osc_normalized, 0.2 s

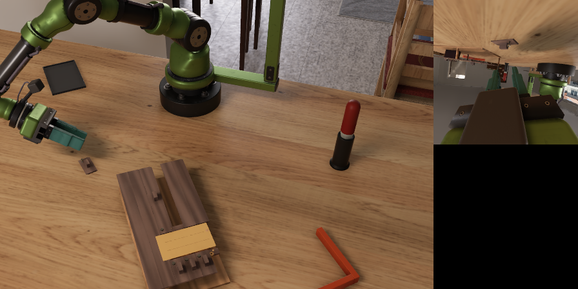R 317 -162 73, -18 86 -48, -88 -35 -31, 28. Camera 1050 395 856, -70 -21 -68, -29 96 1

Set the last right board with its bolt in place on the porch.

[0.000, 0.023, 0.018, -0.040, -0.230, 0.295, 0.40]
